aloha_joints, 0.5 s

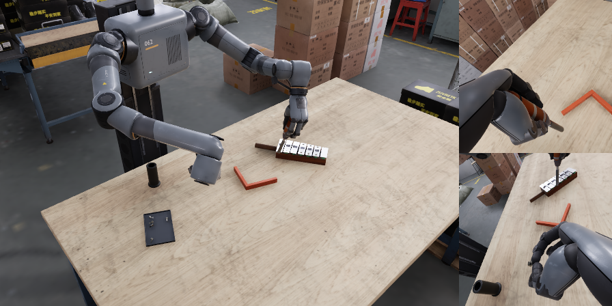R joints 59 48 -56 61 121 -104 -25, 510 -228 204, -83 -3 -56, 20 91 -35, 0, tips 17 40 106, 25 54 108, 6 45 64, -14 43 56. L joints 38 38 -26 95 61 -81 7, 613 149 210, -25 -7 -97, -80 57 17, 21, tips 17 -24 123, 25 -61 125, 6 -63 124, -14 -42 56. Torso joints 703. Base. Camera 1246 -891 991, -53 60 -59, 75 66 -1
[0.656, 0.664, -0.460, 1.663, 1.063, -1.418, 0.130, 0.22, 0.017, -0.024, 0.123, 0.025, -0.061, 0.125, 0.006, -0.063, 0.124, -0.014, -0.042, 0.056, 1.037, 0.845, -0.983, 1.062, 2.113, -1.823, -0.438, 0.00, 0.017, 0.040, 0.106, 0.025, 0.054, 0.108, 0.006, 0.045, 0.064, -0.014, 0.043, 0.056, 0.703, 0.000, 0.000, 0.000]

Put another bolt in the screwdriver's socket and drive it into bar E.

[0.696, 0.556, -0.614, 1.870, 0.845, -1.425, 0.344, 0.07, 0.021, -0.058, 0.111, 0.024, -0.047, 0.119, 0.006, -0.046, 0.117, -0.013, -0.042, 0.056, 0.931, 0.843, -0.943, 1.005, 2.335, -1.585, -0.046, 0.00, 0.019, 0.042, 0.106, 0.025, 0.050, 0.106, 0.006, 0.045, 0.064, -0.013, 0.043, 0.056, 0.700, 0.000, 0.000, 0.000]
